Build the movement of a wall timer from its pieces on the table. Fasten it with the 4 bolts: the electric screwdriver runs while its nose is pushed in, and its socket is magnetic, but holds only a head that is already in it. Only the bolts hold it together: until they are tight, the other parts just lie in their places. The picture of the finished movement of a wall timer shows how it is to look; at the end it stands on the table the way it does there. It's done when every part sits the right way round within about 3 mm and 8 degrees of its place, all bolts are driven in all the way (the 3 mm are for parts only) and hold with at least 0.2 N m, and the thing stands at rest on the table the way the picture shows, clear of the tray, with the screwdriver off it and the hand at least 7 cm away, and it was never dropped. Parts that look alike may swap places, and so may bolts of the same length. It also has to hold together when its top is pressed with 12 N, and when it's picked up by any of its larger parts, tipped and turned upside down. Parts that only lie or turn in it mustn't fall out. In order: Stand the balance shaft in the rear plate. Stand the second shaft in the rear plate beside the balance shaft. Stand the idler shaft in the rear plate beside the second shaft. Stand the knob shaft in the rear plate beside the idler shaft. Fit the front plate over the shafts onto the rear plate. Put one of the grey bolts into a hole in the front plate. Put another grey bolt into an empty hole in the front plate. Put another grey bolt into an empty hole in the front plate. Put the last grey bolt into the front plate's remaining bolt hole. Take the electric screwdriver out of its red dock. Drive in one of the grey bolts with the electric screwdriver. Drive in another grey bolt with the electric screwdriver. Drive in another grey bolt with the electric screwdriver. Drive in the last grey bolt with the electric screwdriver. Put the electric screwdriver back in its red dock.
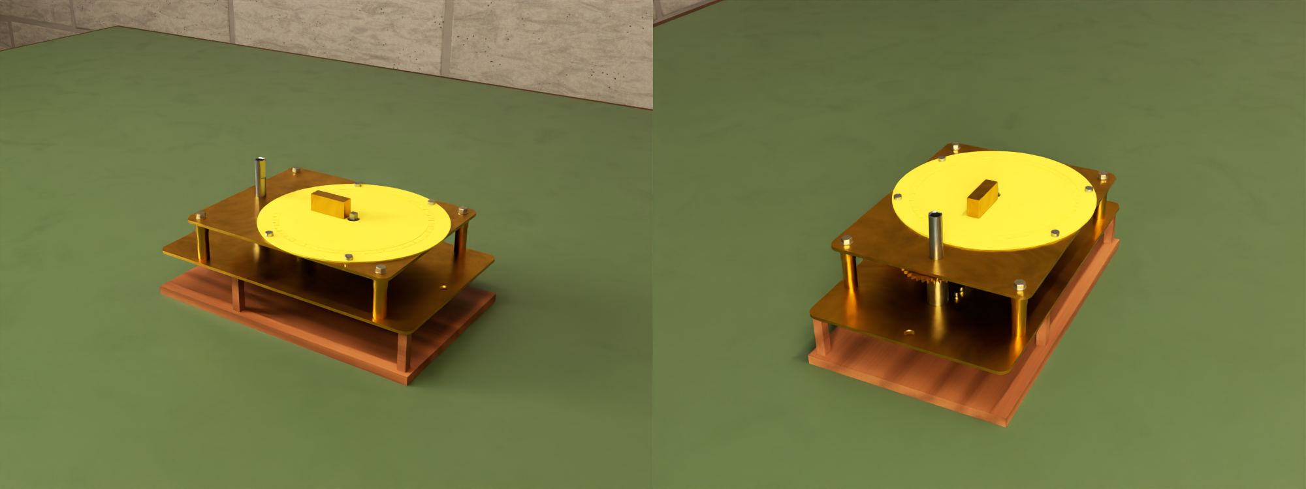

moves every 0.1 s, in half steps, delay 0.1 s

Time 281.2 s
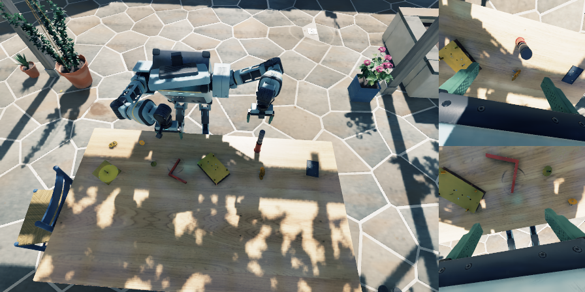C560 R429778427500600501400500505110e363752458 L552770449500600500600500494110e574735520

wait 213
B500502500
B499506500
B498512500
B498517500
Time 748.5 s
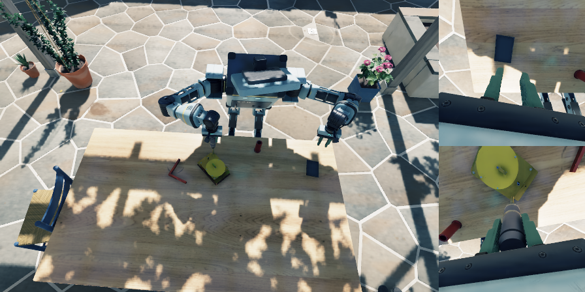C560 R487796433500600501400500505034e423762471 L643789423499599486404503528030e689766484

hold
hold
hold
hold
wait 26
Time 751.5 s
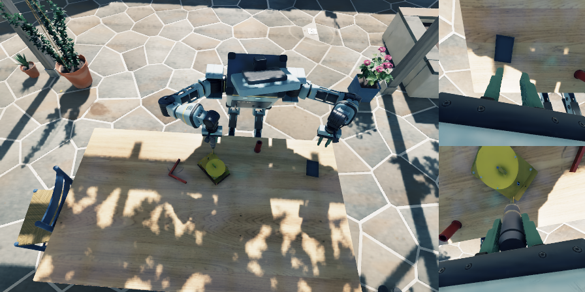C560 R487796433500600501400500505034e423762471 L643789423499599486404503528030e689766484

hold
hold
hold
hold
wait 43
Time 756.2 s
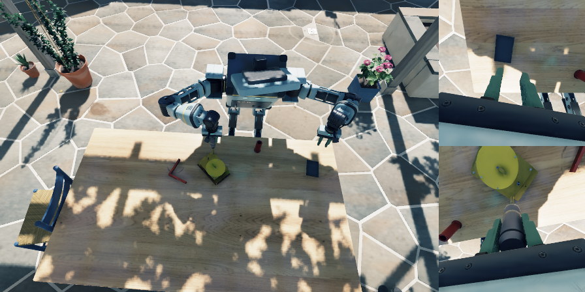C560 R487796433500600501400500505034e423762471 L643789423499599486404503528030e689766484

hold
hold
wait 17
R500502500501500497500
hold
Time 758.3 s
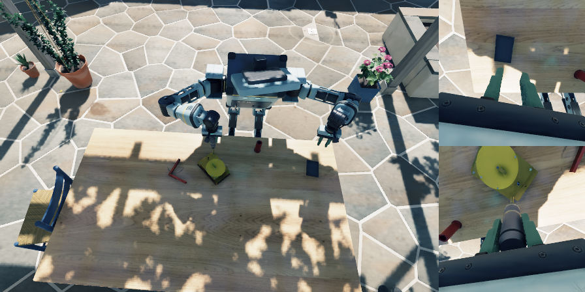C560 R487796433500600501400500505034e423762471 L643789423499599486404503528030e689766484

R501498502
R501494502
R501492502
R502488499500500500500e501486502
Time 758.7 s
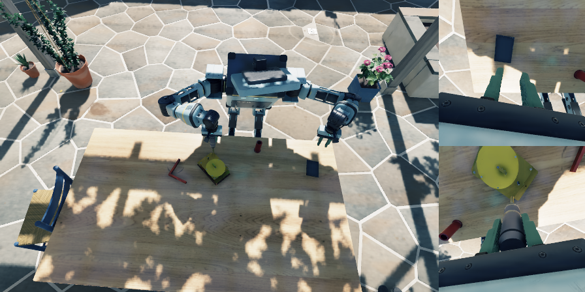C560 R487795433501600501400501505034e423762472 L643789422499599486404503528030e689766484

R500486496 Le500500500
R500488491e501480502
R500494491 Le498508497
R500488488
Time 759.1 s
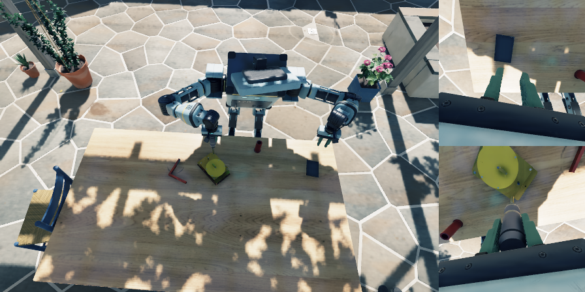C560 R487793431501600500400501505034e423758471 L643788422499599485404503528030e689765484

hold
hold
hold
hold
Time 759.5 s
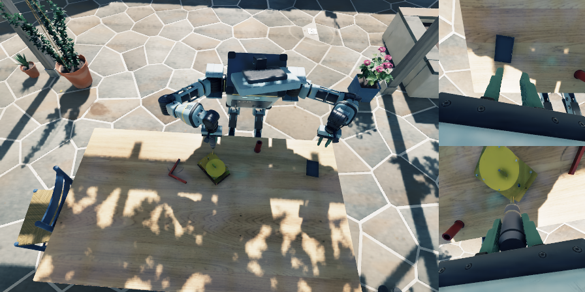C560 R487793431501600501400501505034e424759471 L643789423499599486404503528030e689766484

hold
hold
hold
hold
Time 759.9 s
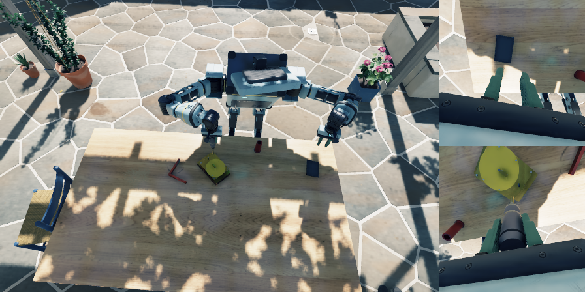C560 R487793431501600501400501505034e424759471 L643789422499599486404503528030e689766484

hold
hold
hold
hold
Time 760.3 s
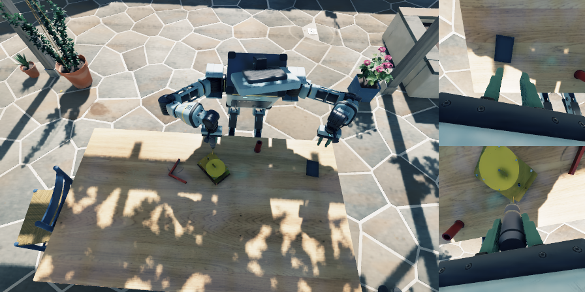C560 R487793431501600501400501505034e424759471 L643789422499599486404503528030e689766484

hold
hold
hold
hold
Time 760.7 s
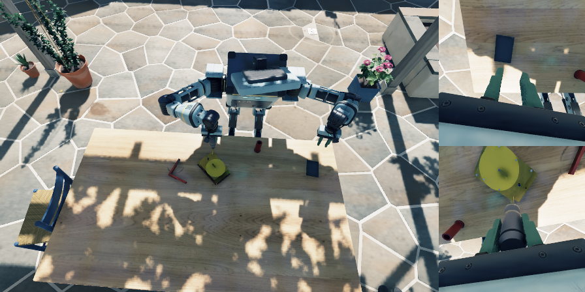C560 R487793431501600501400501505034e424759471 L643789422499599486404503528030e689766484

hold
hold
hold
hold
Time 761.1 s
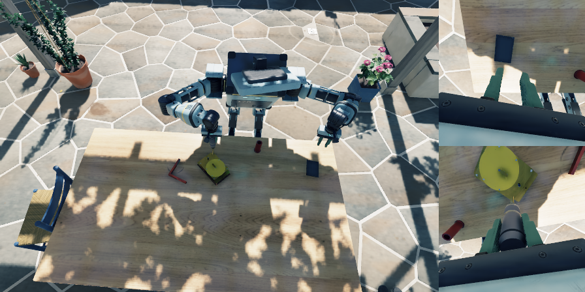C560 R487793431501600501400501505034e424759471 L643789422499599486404503528030e689766484

hold
hold
hold
hold
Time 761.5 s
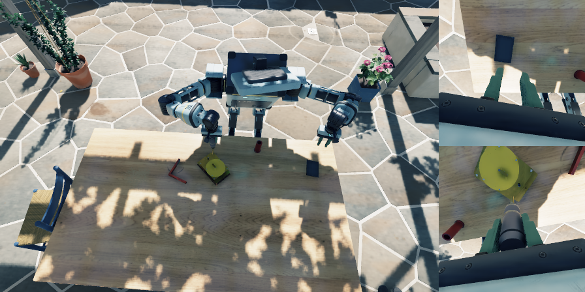C560 R487793431501600501400501505034e424759471 L643789422499599486404503528030e689766484

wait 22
R503498501
R505498502
R512498505
R519500512
R520502514
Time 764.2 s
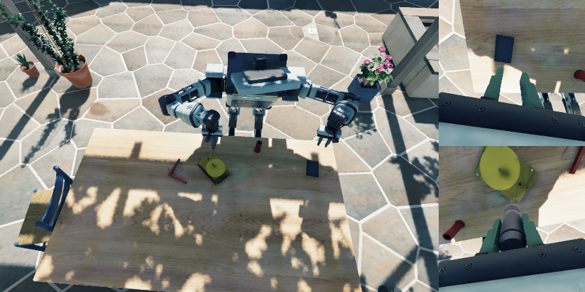C560 R488793432501600501400501505034e424759470 L643789422499599486404503528030e689766484

R516502512
R511506507
R506510503
R501512502
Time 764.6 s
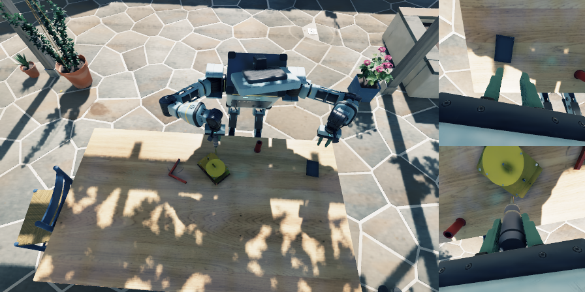C560 R491795434501600501400501505034e425760469 L643789422499599486404503528030e689766484

R500512500
R500510500
R500508500
hold
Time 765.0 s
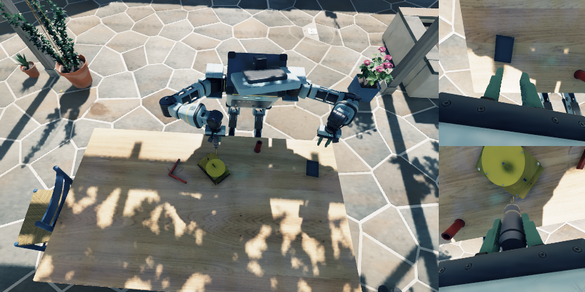C560 R491797434501600501400501505034e425761469 L643789422499599486404503528030e689766484

R501500502
hold
hold
hold
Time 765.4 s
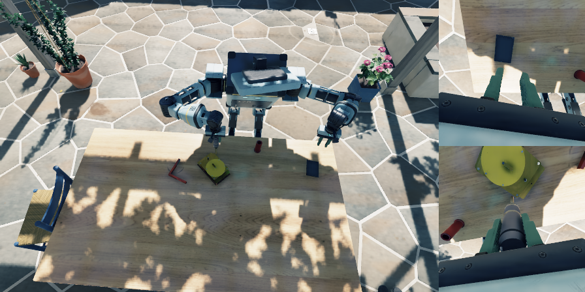C560 R492798434501600501400501505034e425761469 L643789422499599486404503528030e689766484

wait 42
R499498498
R496496498
R496496498
hold
R499498498
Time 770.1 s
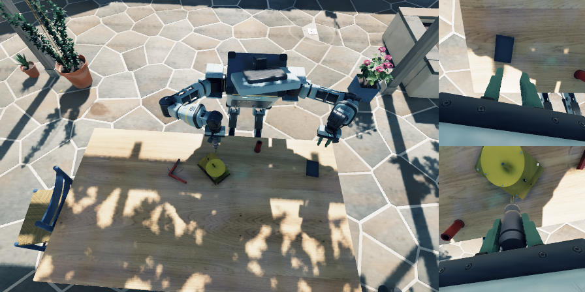C560 R491798433501600501400501505034e425761469 L643789422499599486404503528030e689766484

R497498499
R497498499
R499498498
R499498498
hold
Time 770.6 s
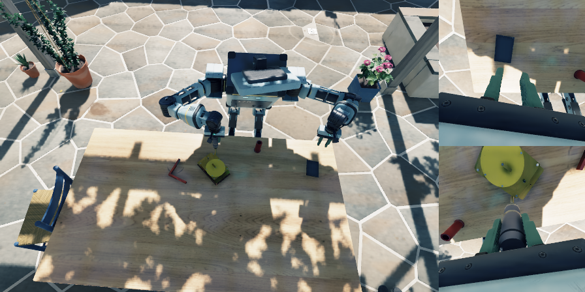C560 R491798433501600501400501505034e425761470 L643789423499599486404503528030e689766484

hold
hold
hold
hold
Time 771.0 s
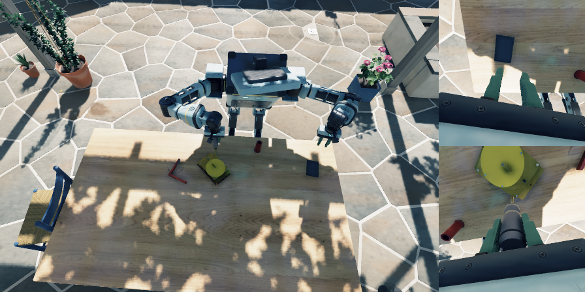C560 R491798433501600501400501505034e424761470 L643789423499599486404503528030e689766484

hold
hold
hold
hold
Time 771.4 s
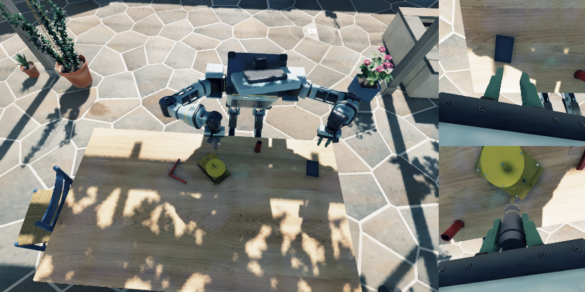C560 R491798433501600501400501505034e424761470 L643789422499599486404503528030e689766484

hold
hold
hold
hold
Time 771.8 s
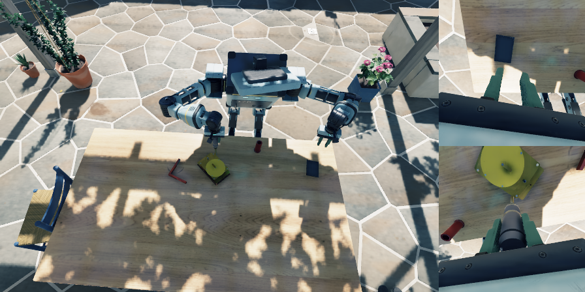C560 R491798433501600501400501505034e424761470 L643789422499599486404503528030e689766484

hold
hold
hold
hold
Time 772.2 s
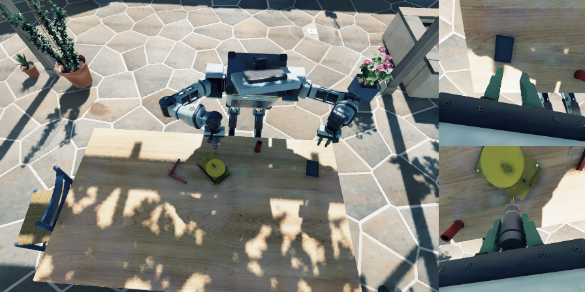C560 R490798433501600501400501505034e425761470 L643789422499599486404503528030e689766484

hold
hold
hold
hold
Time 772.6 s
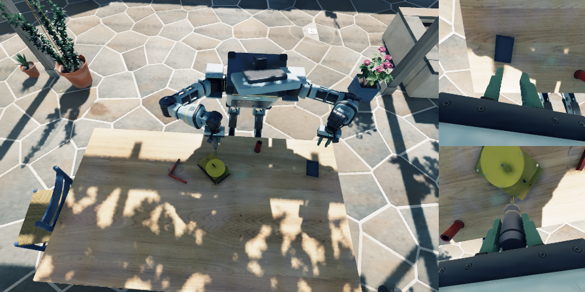C560 R490798433501600501400501505034e425761470 L643789422499599486404503528030e689766484

hold
hold
hold
hold
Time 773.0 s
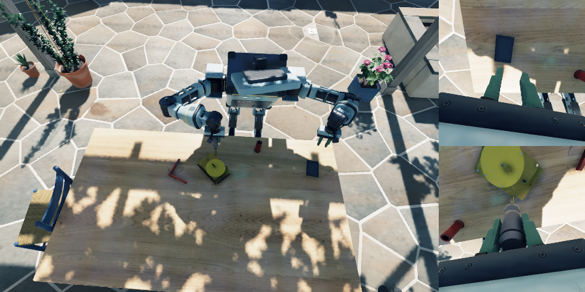C560 R490798433501600501400501505034e425761470 L643789422499599486404503528030e689766484

hold
hold
hold
hold
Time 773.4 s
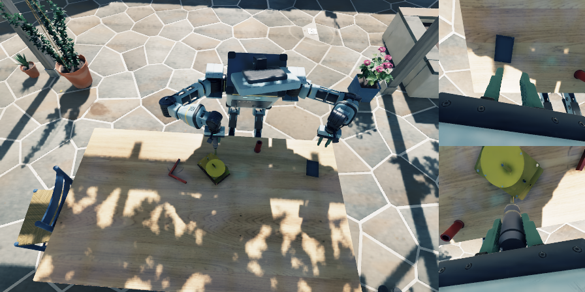C560 R490798433501600501400501505034e425761470 L643789422499599486404503528030e689766484

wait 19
R498498501
hold
hold
hold
hold
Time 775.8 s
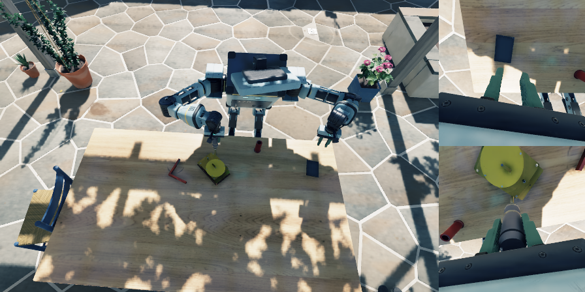C560 R490798433501600501400501505034e424761470 L643789422499599486404503528030e689766484

hold
hold
hold
hold
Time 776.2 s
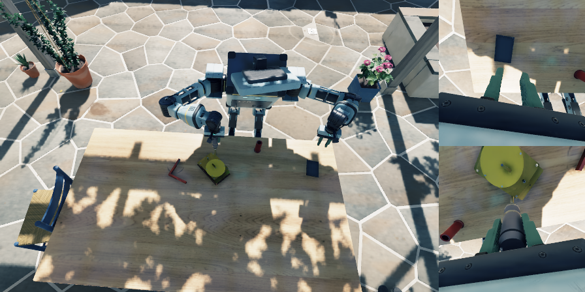C560 R490798433501600501400501505034e424761470 L643789422499599486404503528030e689766484

hold
hold
hold
hold
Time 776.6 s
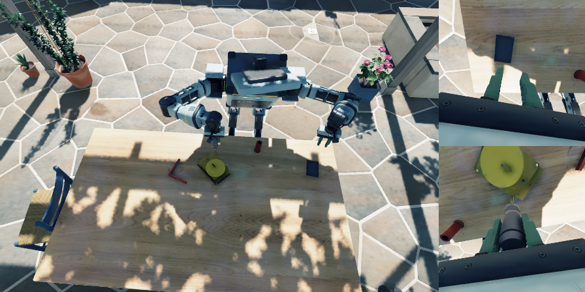C560 R490798433501600501400501505034e424761470 L643789422499599486404503528030e689766484

hold
hold
hold
hold
hold
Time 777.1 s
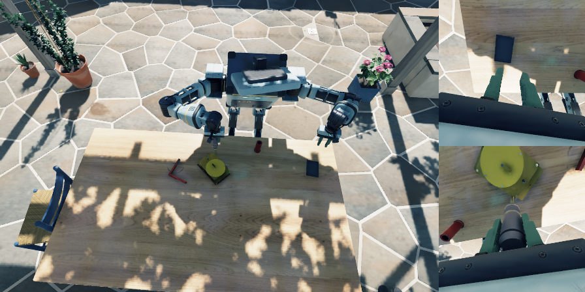C560 R490798433501600501400501505034e424761470 L643789422499599486404503528030e689766484

hold
hold
hold
hold
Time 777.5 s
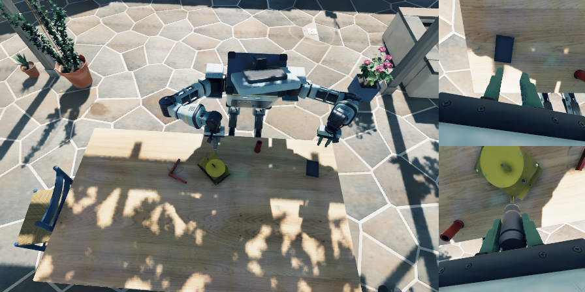C560 R490798433501600501400501505034e424761470 L643789422499599486404503528030e689766484

hold
hold
hold
hold
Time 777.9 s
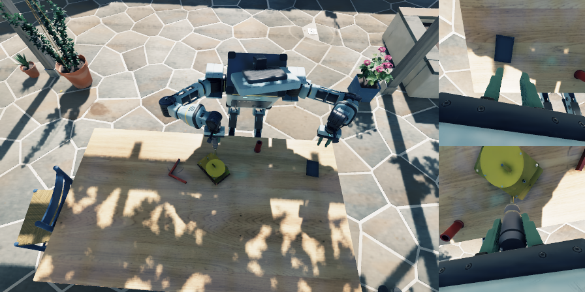C560 R490798433501600501400501505034e424761470 L643789422499599486404503528030e689766484

hold
hold
hold
hold
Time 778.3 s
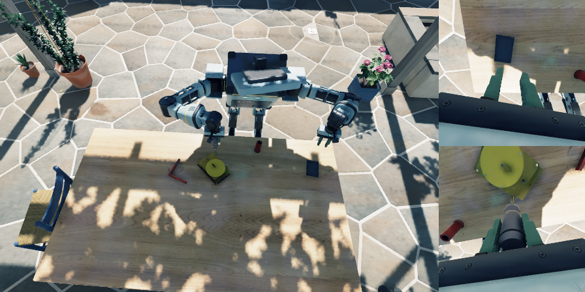C560 R490798433501600501400501505034e424761470 L643789422499599486404503528030e689766484

hold
hold
hold
hold
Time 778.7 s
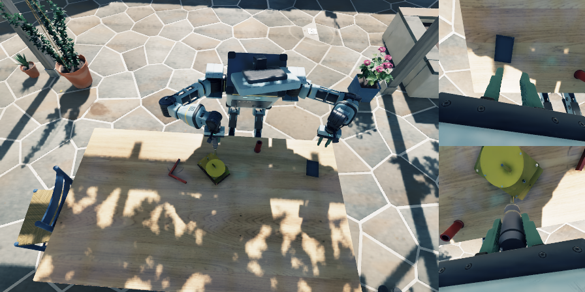C560 R490798433501600501400501505034e424761470 L643789422499599486404503528030e689766484

hold
hold
hold
hold
